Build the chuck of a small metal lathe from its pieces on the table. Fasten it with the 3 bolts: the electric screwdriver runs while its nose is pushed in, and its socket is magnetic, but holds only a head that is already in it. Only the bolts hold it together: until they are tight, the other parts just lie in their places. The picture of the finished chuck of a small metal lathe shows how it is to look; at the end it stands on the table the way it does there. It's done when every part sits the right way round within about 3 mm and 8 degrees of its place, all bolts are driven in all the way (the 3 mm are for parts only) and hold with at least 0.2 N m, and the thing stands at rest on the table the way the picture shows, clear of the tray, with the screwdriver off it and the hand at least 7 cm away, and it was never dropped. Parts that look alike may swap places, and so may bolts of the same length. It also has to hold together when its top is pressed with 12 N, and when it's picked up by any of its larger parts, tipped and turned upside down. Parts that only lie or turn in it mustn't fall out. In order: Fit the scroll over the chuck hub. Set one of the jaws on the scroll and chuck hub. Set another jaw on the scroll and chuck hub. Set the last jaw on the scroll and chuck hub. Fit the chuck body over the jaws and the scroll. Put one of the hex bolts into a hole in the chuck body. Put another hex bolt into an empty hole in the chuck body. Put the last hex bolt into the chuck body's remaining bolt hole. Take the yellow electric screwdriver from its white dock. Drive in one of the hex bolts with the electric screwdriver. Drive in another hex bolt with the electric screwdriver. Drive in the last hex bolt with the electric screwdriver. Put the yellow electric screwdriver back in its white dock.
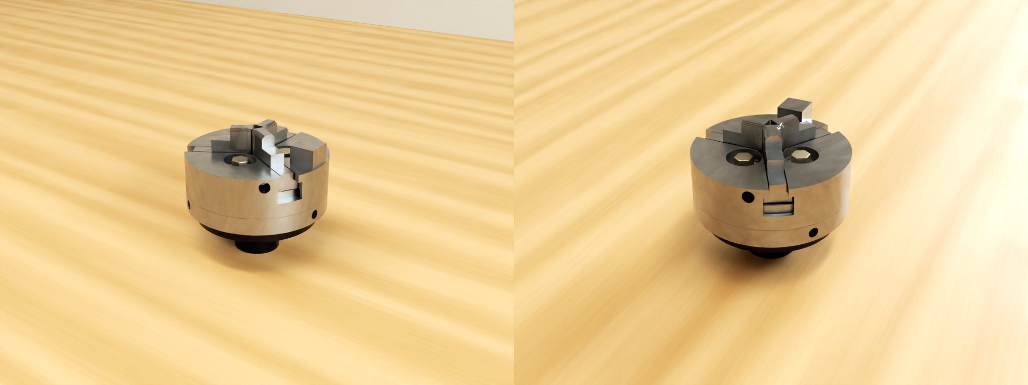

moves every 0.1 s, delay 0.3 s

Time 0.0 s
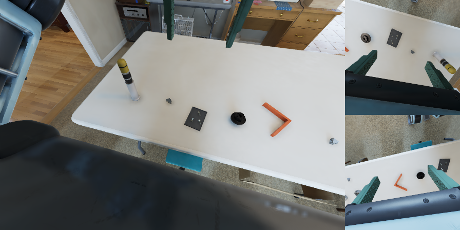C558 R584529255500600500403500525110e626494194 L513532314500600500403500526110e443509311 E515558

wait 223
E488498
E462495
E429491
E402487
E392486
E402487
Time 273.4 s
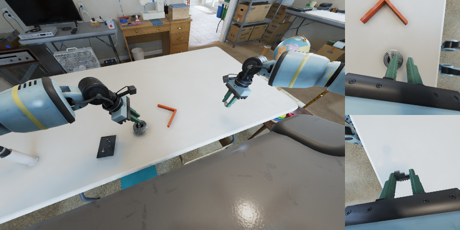C553 R567618354478597492474503596030e624543300 L461610325542589516536501407020e387548260 E480553

R450495485497498509500 L503489497485470483500e490500490
R449495486497498509500e485500514 L503488498484471483497
R449495486497499509500 L503488499483472483500
R450494487498499510500 L503488498482473482500
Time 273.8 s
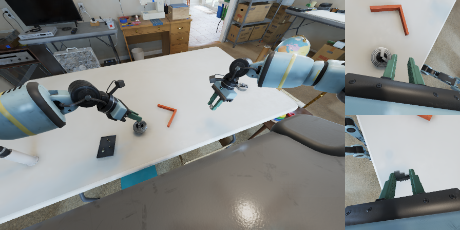C553 R544615347466593486470503595030e618544305 L462605324554581521570470435025e382549255 E480553

R450495487498499510500 L503488498481474482500
R450495487497498509500e478503515 L503488498480475482500
R450494487498498509500 L505491498481477483500
R450494486498499509500 L507494500483481485505
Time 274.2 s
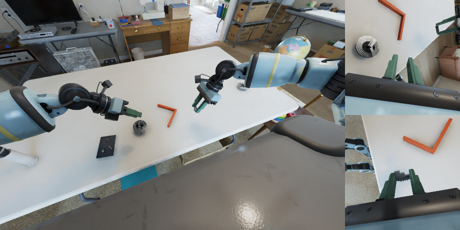C553 R522612341454587482468503595030e611545311 L464599323565572525576438479022e379549251 E480553

R451495485497499509500 L511501502487486488500
R451494486498498509500e473506512 L516506505492491492500
R454495487498499509500 L517512507496496496497
R458495488498499508500 L517514508
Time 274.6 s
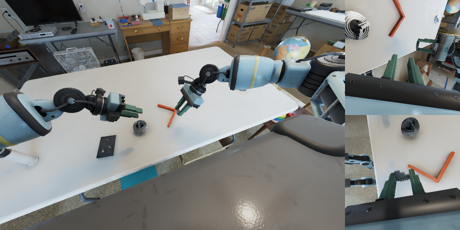C553 R500610335444579477465502594030e600548317 L467597324573563528560422517027e378551250 E480553

R468498490498499506500 L514513505
R479496494500500504500 L509506504
R489497497500500502500 L504504502
hold
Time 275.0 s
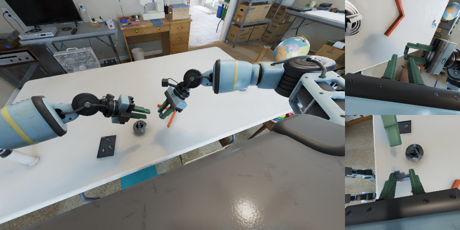C553 R482609330436572474463501593030e589552321 L474603327574561528557421522024e383555255 E480553

hold
L500500500
R500501500
hold
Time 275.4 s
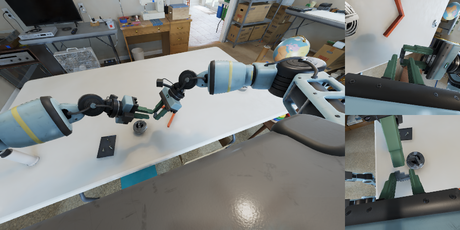C553 R479608329434571474463500593030e587552322 L475604327574561528557421522024e384555256 E480553

R500500500
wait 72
L501500500
L503502501499500501500
L505504502
L508506503498500501500
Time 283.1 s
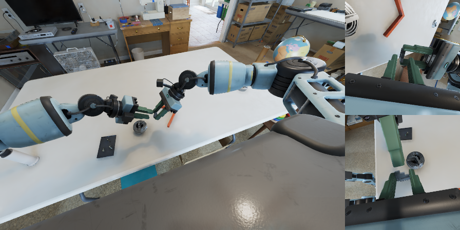C553 R479609329434571474463500593030e587552322 L475604327574561528557421522024e384555256 E480553

L510508503
L509506503
L506505502
L503502501
